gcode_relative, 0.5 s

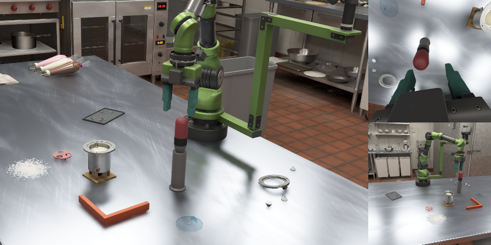R 315 264 231, 0 0 -100, 50 -87 0, 62. Camera 1037 1230 657, -57 -74 -36, -81 59 6

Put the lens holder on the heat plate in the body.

G91 G1 X41.5 Y-82.2 Z18.5 A-3.9 B7.3 C-26.4 S40.4
